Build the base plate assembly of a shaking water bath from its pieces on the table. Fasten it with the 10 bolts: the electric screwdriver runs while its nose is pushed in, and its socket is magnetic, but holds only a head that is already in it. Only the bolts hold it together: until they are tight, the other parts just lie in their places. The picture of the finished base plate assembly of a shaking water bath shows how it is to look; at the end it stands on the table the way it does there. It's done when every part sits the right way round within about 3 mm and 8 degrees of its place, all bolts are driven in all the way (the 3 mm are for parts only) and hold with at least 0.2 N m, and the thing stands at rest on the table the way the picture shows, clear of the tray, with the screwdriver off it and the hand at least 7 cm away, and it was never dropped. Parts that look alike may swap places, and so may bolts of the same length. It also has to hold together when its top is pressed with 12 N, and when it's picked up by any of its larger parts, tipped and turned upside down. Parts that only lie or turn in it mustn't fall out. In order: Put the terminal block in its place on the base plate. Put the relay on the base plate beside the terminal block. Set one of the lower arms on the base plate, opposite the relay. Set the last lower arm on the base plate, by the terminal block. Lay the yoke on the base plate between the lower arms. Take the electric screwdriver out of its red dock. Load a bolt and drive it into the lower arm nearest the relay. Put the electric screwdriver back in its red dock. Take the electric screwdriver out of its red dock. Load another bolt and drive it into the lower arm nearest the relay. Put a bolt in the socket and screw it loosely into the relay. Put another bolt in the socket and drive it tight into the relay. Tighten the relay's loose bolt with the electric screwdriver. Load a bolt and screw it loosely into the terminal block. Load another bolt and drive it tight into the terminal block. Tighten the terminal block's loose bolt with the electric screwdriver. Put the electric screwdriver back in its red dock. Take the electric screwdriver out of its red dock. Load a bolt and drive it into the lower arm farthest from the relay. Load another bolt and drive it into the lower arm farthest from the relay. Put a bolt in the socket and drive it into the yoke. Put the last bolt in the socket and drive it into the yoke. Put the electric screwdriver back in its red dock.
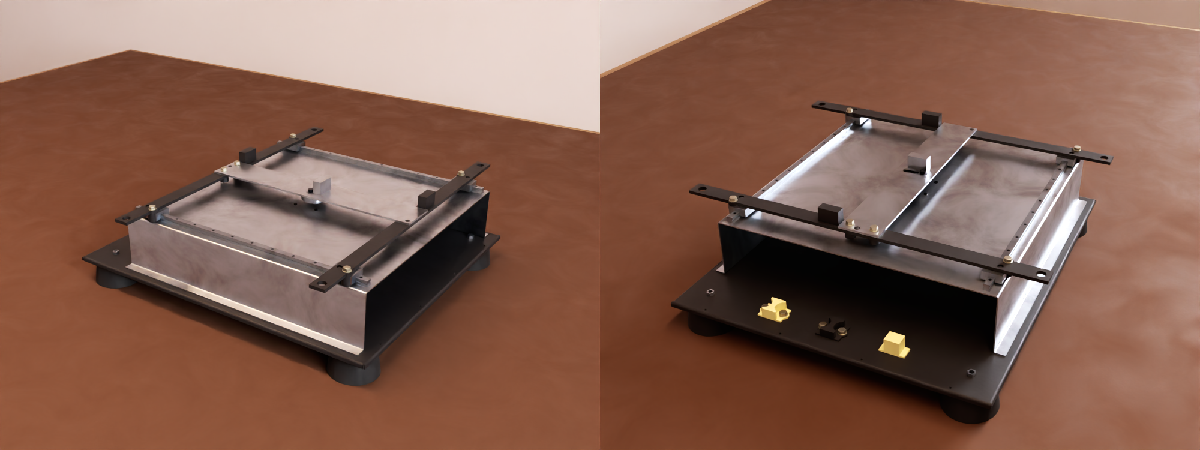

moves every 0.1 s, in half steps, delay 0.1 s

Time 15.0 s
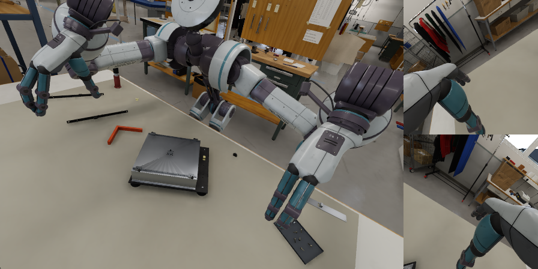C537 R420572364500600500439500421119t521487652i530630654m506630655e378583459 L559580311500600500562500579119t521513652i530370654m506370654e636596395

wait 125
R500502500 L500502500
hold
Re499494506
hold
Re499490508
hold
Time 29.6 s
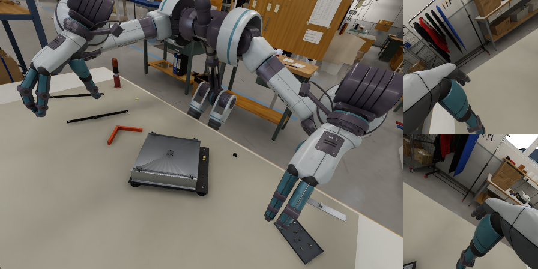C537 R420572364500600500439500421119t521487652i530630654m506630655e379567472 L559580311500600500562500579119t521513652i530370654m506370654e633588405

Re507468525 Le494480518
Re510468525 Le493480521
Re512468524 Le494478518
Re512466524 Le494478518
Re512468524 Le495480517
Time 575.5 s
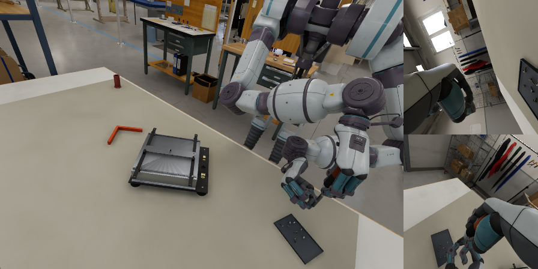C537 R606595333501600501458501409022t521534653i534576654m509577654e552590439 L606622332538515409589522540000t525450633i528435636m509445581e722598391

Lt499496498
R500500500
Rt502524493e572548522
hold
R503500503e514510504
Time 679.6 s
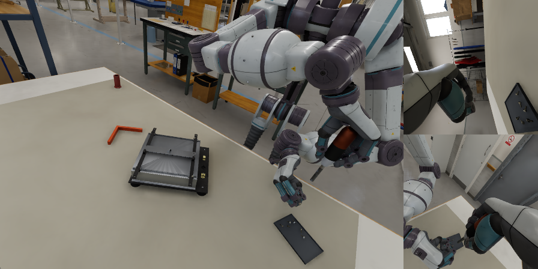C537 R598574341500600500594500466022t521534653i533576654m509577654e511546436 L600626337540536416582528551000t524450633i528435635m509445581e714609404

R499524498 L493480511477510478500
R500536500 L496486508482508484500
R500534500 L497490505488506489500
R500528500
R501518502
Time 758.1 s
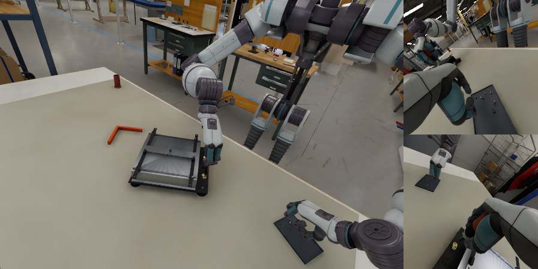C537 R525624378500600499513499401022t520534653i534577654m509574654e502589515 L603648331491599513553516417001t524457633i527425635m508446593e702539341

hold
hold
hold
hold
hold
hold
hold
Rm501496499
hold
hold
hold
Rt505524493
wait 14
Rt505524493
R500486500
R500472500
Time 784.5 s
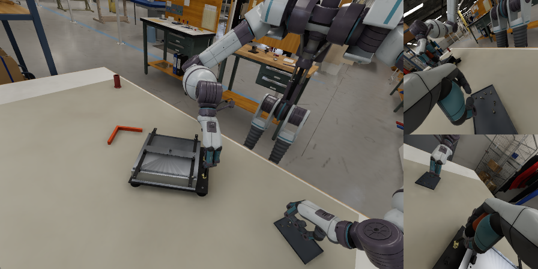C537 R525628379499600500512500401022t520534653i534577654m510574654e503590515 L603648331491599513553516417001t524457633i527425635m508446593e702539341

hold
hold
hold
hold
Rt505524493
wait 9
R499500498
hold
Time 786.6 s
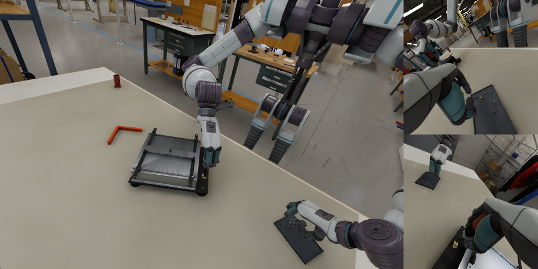C537 R524628378499600500513500401022t521534653i534577654m510574654e503590515 L603648331491599513553516417001t524457633i527425635m508446593e702539341

hold
hold
R497498500
hold
R497498500
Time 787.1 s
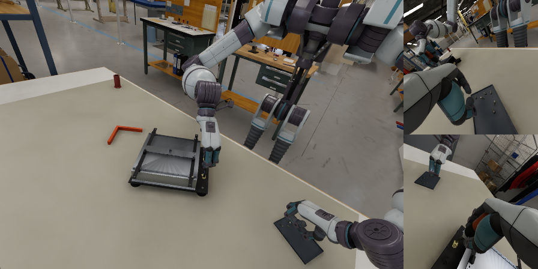C537 R524628378499600500513500401022t521534653i534577654m510574654e503589515 L603648331491599513553516417001t524457633i527425635m508446593e702539341

hold
hold
R498498501
hold
hold
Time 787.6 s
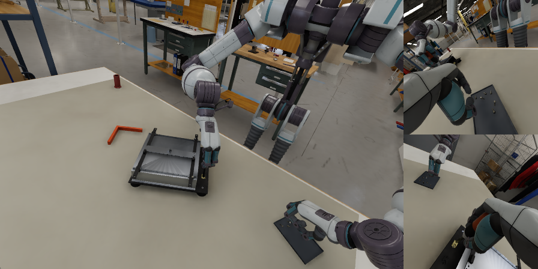C537 R523628378499600500513500401022t521534653i534577654m510574654e503589515 L603648330491599513553516417001t524457633i527425635m508446593e702539341

hold
R502500499
hold
R500498500
hold
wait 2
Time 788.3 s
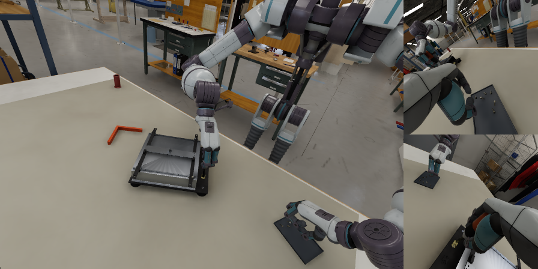C537 R523628378499600500513500401022t521534653i534577654m510574654e503589515 L603648331491599513553516417001t524457633i527425635m508446593e702539341

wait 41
R500500500
R500502500
R502502499
R502502499
R500502500
hold
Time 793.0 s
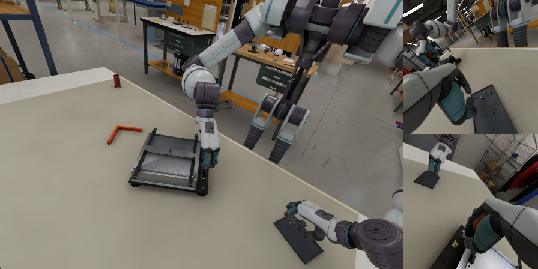C537 R523629378499600500513500401022t521534653i534577654m510574654e503590515 L603648331491599513553516417001t524457633i527425635m508446593e702539341

R500498500
R500496500
hold
hold
hold
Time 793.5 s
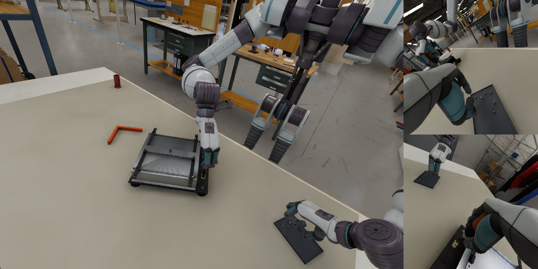C537 R523629378499600500512500401022t521534653i534577654m510574654e503590515 L603648331491599513553516417001t524457633i527425635m508446593e702539341

hold
hold
hold
hold
hold
hold
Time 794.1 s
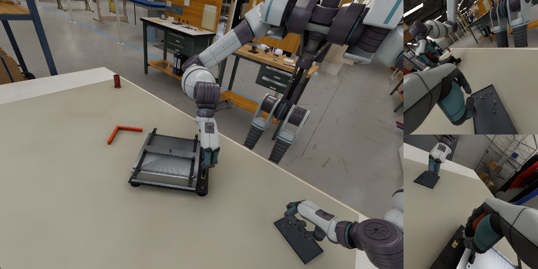C537 R523628378499600500512500401022t521534653i534577654m510574654e503590515 L603648330491599513553516417001t524457633i527425635m508446593e702539341

R500500500
hold
R501502502
hold
R500498500
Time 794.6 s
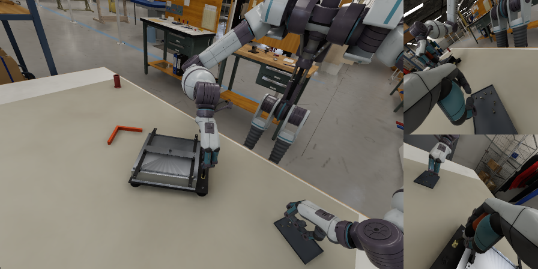C537 R523629378499600500513500401022t521534653i534577654m510574654e503590515 L603648331491599513553516417001t524457633i527425635m508446593e702539341

R500496500
hold
Rm500496498
hold
hold
hold
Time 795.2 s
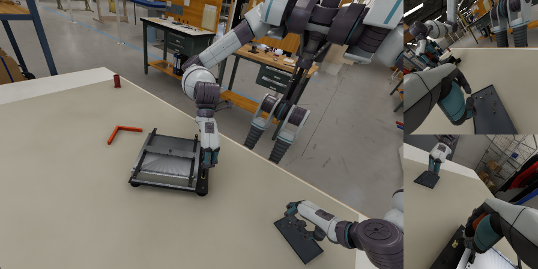C537 R523628378499600500512500401022t521534653i534577654m510574654e503590515 L603648331491599513553516417001t524457633i527425635m508446593e702539341

hold
R501498504
R502498506
R504498502
R503498495
R498498491
R493498495
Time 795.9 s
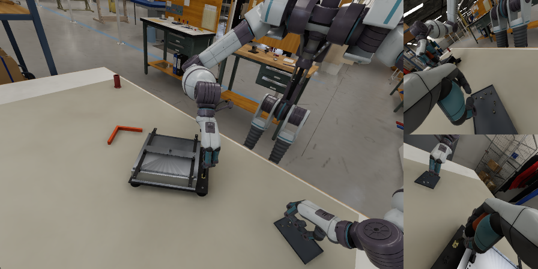C537 R524628379499600500513500401022t521534653i534577654m510574654e503590515 L603648331491599513553516417001t524457633i527425635m508446593e702539341

R493498503
R496498508t504524493
R503498507
R508498504
R506498498
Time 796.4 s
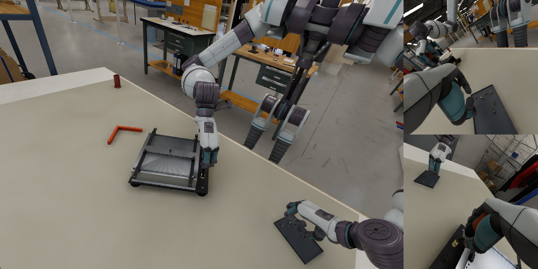C537 R523628379499600500512500401022t521534653i534577654m510574654e503589516 L603648331491599513553516417001t524457633i527425635m508446593e702539341

R502498493
R498498494
R496498498
R495498504
R498498507
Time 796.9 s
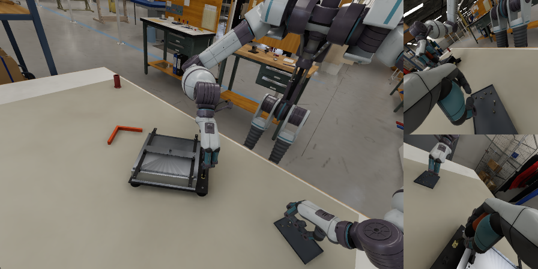C537 R523629378499600500513500401022t521534653i534577654m510574654e503590515 L603648330491599513553516417001t524457633i527425635m508446593e702539341

R504500505
R506500501
R506500498
R502500496
R497500497
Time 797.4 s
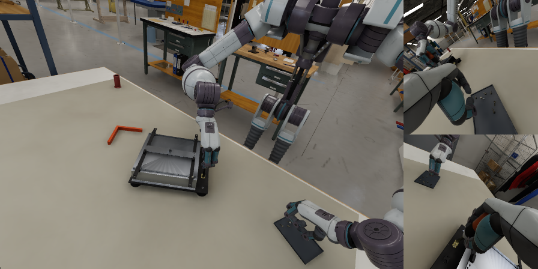C537 R524629379499600500512500401022t520534653i534577654m510574654e503590516 L603648331491599513553516417001t524457633i527425635m508446593e702539341

R494500499
R496500501
R497500503
R501500502
Rm499496498
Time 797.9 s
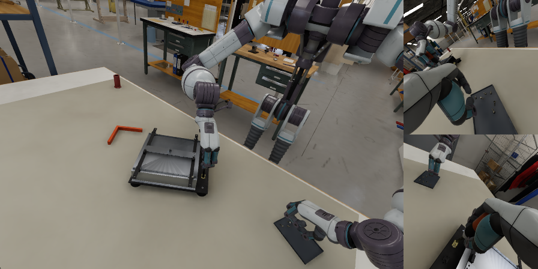C537 R523629378500600500513500401022t520534653i534577654m510574654e503590516 L603648331491599513553516417001t524457633i527425635m508446593e702539341

Rt505524493
hold
hold
hold
hold
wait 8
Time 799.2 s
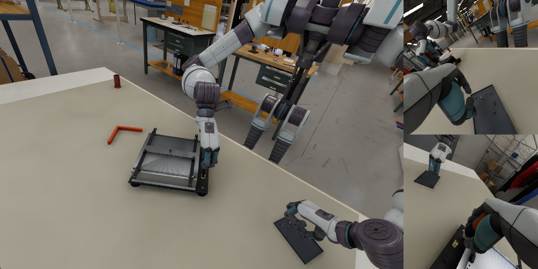C537 R523629379499600500513500401021t520534653i534577654m509574654e503590516 L603648331491599513553516417001t524457633i527425635m508446593e702539341

hold
hold
hold
hold
hold
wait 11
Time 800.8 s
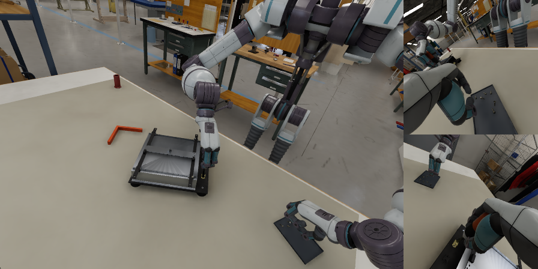C537 R523629379499600500513500401021t520534653i534577654m509574654e503590516 L603648331491599513553516417001t524457633i527425635m508446593e702539341

hold
hold
hold
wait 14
R500502500
hold
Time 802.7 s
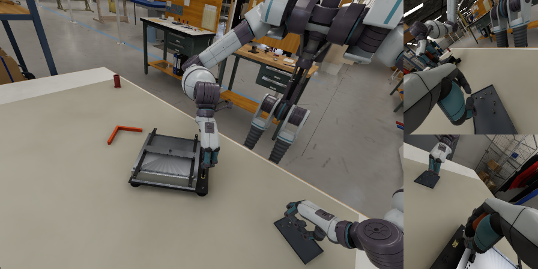C537 R523629379499600500512500401021t520534653i534577654m509574654e503590516 L603648331491599513553516417001t524457633i527425635m508446593e702539341

R500504500
hold
R500506500
hold
R500506500
hold
R500506500
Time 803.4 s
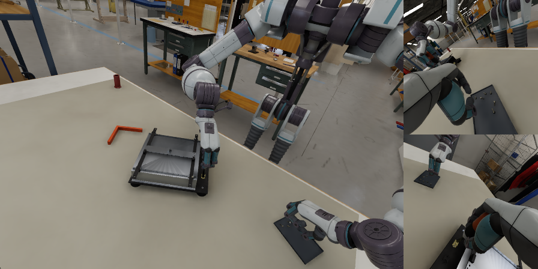C537 R523629379499600500512500401021t520534653i534577654m509574654e503590516 L603648331491599513553516417001t524457633i527425635m508446593e702539341

hold
R500506500
hold
R500506500
hold
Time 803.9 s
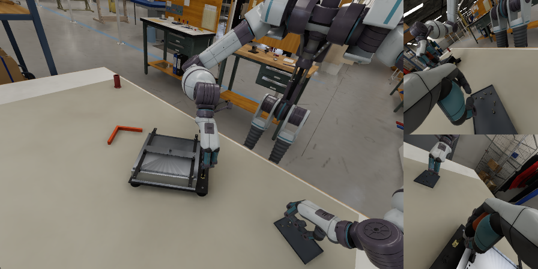C537 R523629378499600500512500401021t520534653i534577654m509573654e503590515 L603648331491599513553516417001t524457633i527425635m508446593e702539341

hold
hold
hold
R501506502
hold
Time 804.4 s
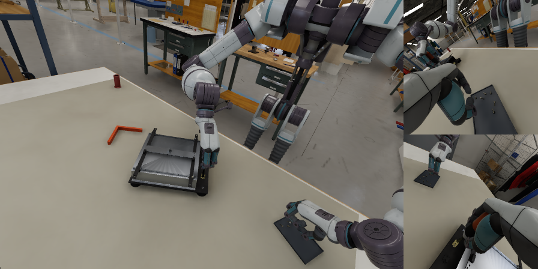C537 R523629378499600500512500401021t520534653i534577654m509573654e503590515 L603648331491599513553516417001t524457633i527425635m508446593e702539341

hold
R502508499
hold
hold
hold
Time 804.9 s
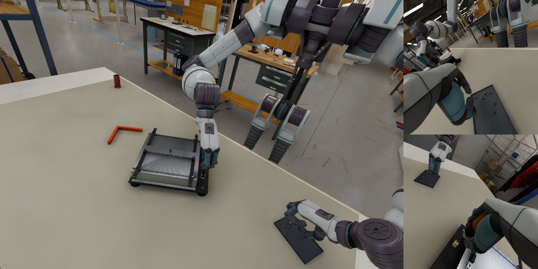C537 R523629378499600500512500401021t520534653i534577654m509573654e503590515 L603648331491599513553516417001t524457633i527425635m508446593e702539341

hold
hold
hold
R500508500
hold
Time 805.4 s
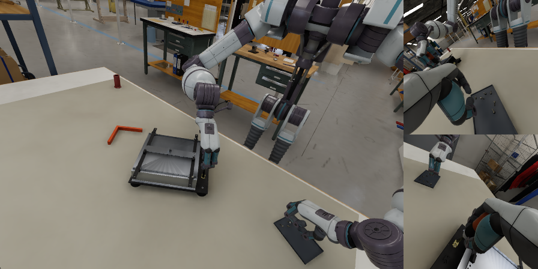C537 R523630378499600500513500401021t520534653i534577654m509573654e503590515 L603648331491599513553516417001t524457633i527425635m508446593e702539341

hold
hold
hold
R498508501
hold
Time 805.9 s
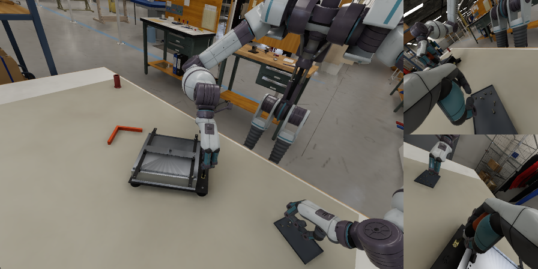C537 R523630378499600500513500401021t520534653i534577654m509573654e503590515 L603648331491599513553516417001t524457633i527425635m508446593e702539341

hold
hold
hold
hold
hold
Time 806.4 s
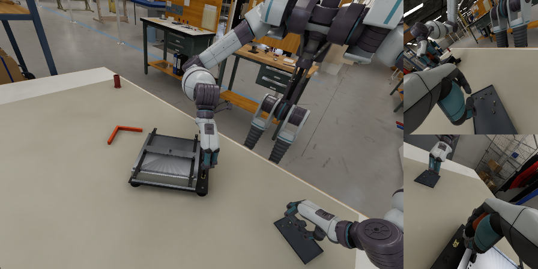C537 R523630379499600500513500401021t520534653i534577654m509573654e503590516 L603648331491599513553516417001t524457633i527425635m508446593e702539341

hold
hold
hold
R498508501
hold
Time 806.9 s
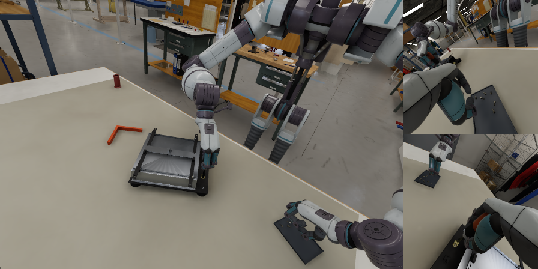C537 R523630379499600500513500401021t520534653i534577654m509573654e503590516 L603648331491599513553516417001t524457633i527425635m508446593e702539341

hold
R499506498
hold
hold
R498506501
